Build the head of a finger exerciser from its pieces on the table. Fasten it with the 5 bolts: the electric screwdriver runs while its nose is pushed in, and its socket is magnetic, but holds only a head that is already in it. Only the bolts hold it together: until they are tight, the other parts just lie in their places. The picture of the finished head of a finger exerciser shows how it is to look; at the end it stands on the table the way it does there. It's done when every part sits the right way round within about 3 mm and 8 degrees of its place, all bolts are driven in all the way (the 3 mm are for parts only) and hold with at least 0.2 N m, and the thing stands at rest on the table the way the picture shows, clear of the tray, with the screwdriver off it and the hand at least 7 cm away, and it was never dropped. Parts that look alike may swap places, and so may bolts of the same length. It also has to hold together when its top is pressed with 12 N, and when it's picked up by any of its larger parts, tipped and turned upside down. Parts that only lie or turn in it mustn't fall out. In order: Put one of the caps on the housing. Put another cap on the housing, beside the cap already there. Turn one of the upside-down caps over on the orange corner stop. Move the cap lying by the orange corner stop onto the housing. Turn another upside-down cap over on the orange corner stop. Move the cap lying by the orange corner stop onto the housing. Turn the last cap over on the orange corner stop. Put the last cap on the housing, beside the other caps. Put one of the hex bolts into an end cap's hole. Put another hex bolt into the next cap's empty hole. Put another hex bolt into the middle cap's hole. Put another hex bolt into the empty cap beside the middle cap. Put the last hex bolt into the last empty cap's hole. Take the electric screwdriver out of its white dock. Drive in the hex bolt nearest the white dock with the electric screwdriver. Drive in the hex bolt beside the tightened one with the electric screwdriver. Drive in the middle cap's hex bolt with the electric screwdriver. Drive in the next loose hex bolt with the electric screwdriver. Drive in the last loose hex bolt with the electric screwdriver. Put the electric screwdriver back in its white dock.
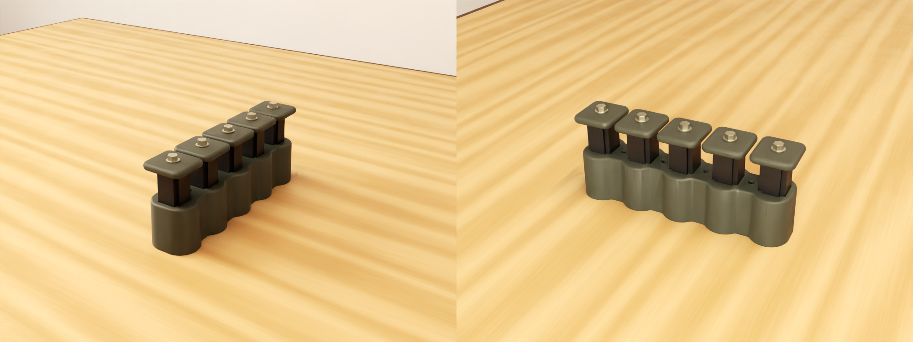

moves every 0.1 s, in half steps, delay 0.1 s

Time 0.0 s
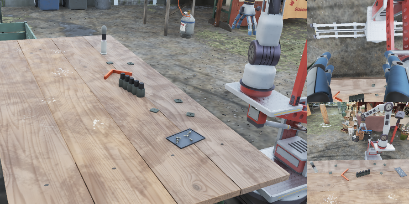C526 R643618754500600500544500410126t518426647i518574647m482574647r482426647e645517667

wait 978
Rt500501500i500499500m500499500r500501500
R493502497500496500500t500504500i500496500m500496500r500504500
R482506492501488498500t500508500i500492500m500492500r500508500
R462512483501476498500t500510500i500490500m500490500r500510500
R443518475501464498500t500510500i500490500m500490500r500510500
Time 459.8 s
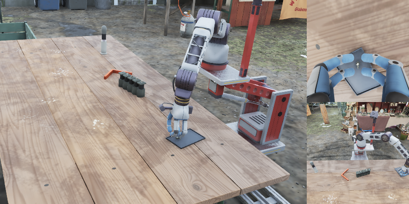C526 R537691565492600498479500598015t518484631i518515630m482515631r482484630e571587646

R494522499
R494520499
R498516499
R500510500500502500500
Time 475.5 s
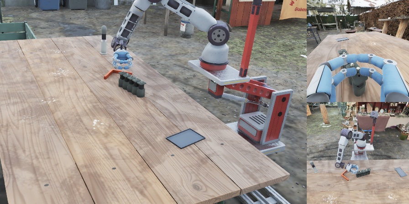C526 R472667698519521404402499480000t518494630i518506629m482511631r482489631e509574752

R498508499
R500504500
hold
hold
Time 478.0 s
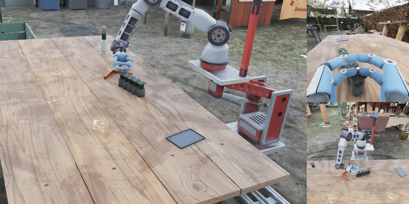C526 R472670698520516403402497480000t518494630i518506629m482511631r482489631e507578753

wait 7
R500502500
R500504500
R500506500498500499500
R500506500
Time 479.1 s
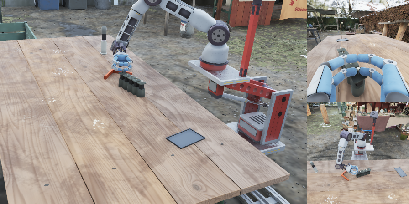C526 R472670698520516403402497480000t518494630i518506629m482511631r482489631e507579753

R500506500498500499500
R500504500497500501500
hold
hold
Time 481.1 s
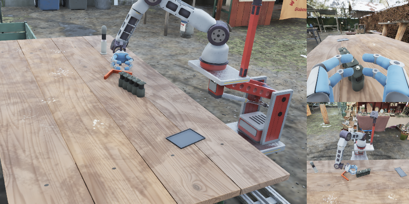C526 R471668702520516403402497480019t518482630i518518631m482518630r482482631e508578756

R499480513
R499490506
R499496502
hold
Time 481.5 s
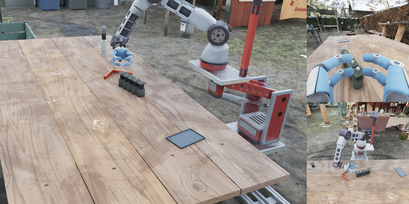C526 R471664705520516403402497480019t518482630i518518631m482518630r482482631e509575757

hold
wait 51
R500498500
R500494500
R502488501
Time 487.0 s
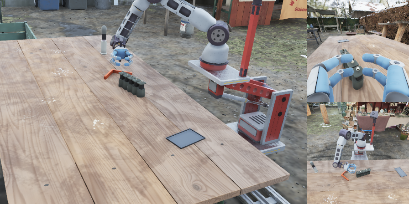C526 R470664705520516403402497480019t518482630i518518631m482518630r482482631e509576757

R502482501
R501478503
R499480502
R497486501
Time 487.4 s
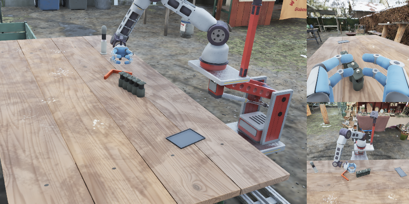C526 R471661705520516403402497480019t518482630i518518631m482518630r482482631e511573757

hold
hold
hold
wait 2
B500494500
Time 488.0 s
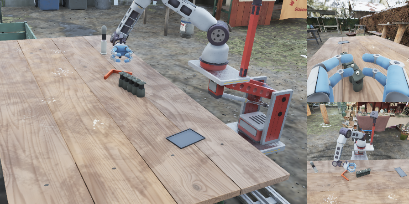C526 R470659706520516403402497480019t518482630i518518631m482518630r482482631e511572757

B500481500
B500464500
B500451501
B500444501
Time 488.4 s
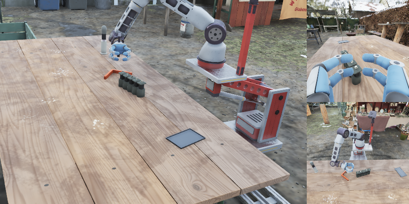C526 R466659714520516403402497480019t518482630i518518631m482518630r482482631e508572763

B500446501
B500455500
R501500498 B500471500
B500488500
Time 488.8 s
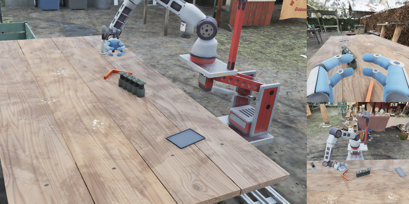C526 R457659732520516403402497479019t518482630i518518631m482518630r482482631e499572782

hold
hold
hold
hold
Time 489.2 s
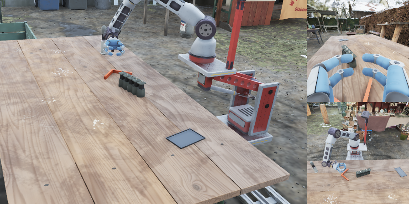C526 R457659733520516403402497479019t518482630i518518631m482518630r482482631e497572784

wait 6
Rt500499501i500501501m500501501
Rt500492507i500508507m500508507r500492507
Rt500475516i500526516m500526516r500475516
Rt500461516i500539516m500539516r500461516
Rt500457509i500543509m500543509r500457509
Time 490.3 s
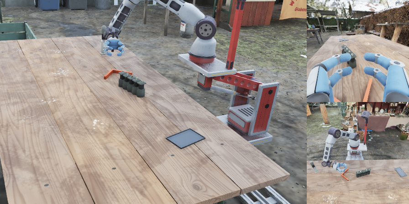C526 R457659733520516403402497479037t518473639i518526639m482527638r482473639e497572785

Rt500469501
Rt500482498i500519498m500519498r500481498
hold
hold
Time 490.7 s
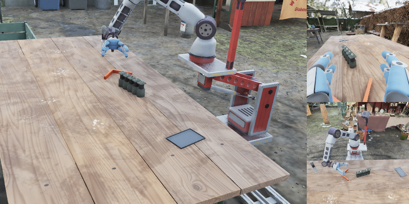C526 R457659733520516403402497479124t518429647i518569648m482569648r482431648e497572785

hold
Rt500505500i500499500m500499500r500501500
R496496509504500502500t500510500i500496500m500495500r500505500
R493490521508498501500t500512500i500492500m500492500r500508500
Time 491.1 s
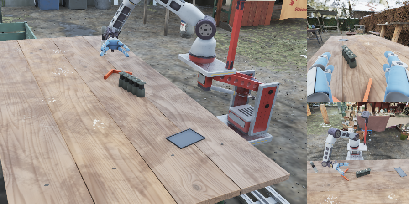C526 R457659733520516403402497479126t518427647i518573647m482574647r482427647e497572785

R488480541516498503500t500510500i500490500m500490500r500510500
R484474559523496504500t500507500i500490500m500490500r500510500
R483468578530496507500t500505500i500490500m500489500r500510500
R478468589536494507500t500504500i500490500m500489500r500511500
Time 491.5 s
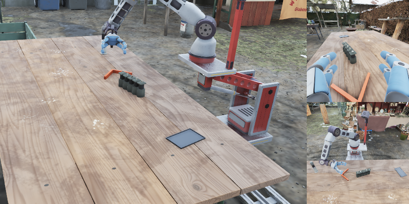C526 R455656741521526406403497478106t518441647i518562647m482562647r482438647e501567787

R477466595538494508500t500504500i500490500m500489500r500511500
R474470598538494508500t500505500i500490500m500489500r500511500
R471470599539494511500t500507500i500490500m500489500r500511500
R469472598539492511500t500508500i500489500m500489500r500511500
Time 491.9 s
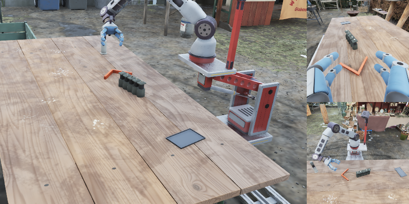C526 R449650762522553418404498473086t518447647i518549647m482548647r482452647e508559793

R471474599539492511500t500508500i500489500m500489500r500511500
R474480598539494511500t500508500i500489500m500495500r500505500
R474478598539494511500t500508500i500495500m500495500r500505500
R473478600539494511500t500508500i500495500m500496500r500504500
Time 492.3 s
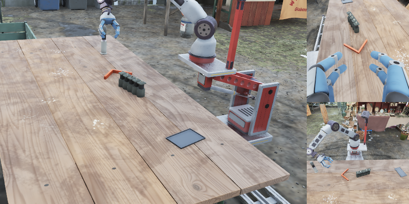C526 R444646781521572434405498468066t518456647i518538647m482537647r482463647e510557795

R474480602540492514500t500504500
R473482604540492514500t500505500
R474484602540494514500t500503499i500496499m500496499r500504499
R473490600537494515500t500509498i500488497m500488497r500512497
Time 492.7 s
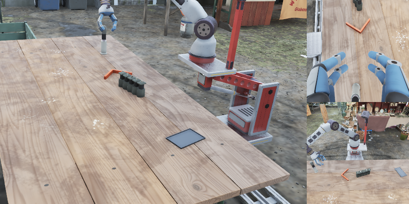C526 R438642802516589457407499463054t518463647i518533647m482534647r482466647e512556798

R472492601537492515500t500502500i500500499m500500499r500500499
R471494603537492515500m500503501r500497501
R477494595535494514500
R484494580531494514500i500503501r500497501
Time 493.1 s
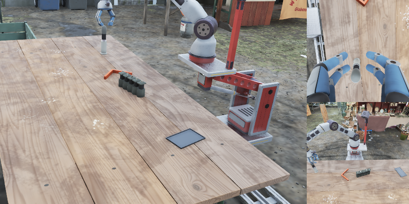C526 R431640827507599484409500458047t518467647i518531646m482531646r482469646e512557801

R485498557524494511500m500501500
R488500536516496507500
R493502516
hold
